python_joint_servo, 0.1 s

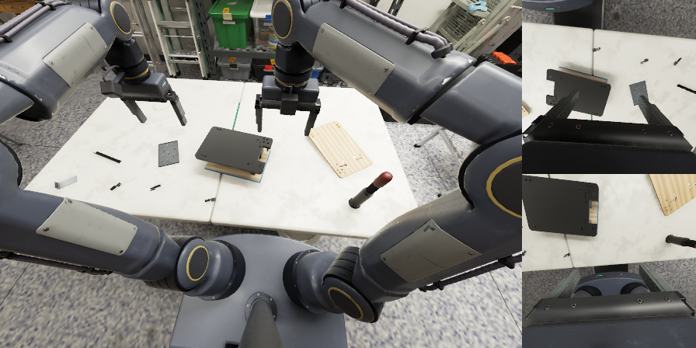R joints -46 21 -4 77 -13 95 42, 376 -18 377, 0 1 -100, 0 -100 -1, 110. L joints 1 5 1 82 -20 93 -1, 403 323 356, 0 0 -100, 0 100 0, 110. Torso joints 455. Base. Camera 40 8 694, 52 5 -85, 10 -100 0
right.servo_j([-0.796, 0.369, -0.067, 1.346, -0.235, 1.664, 0.738])
right.gripper.move(0.110)
left.servo_j([0.013, 0.088, 0.017, 1.424, -0.351, 1.627, -0.016])
left.gripper.move(0.110)
torso.move(0.455)
base.move(0.000, 0.000, 0.000)

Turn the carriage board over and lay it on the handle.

right.servo_j([-0.796, 0.369, -0.071, 1.353, -0.234, 1.657, 0.753])
right.gripper.move(0.102)
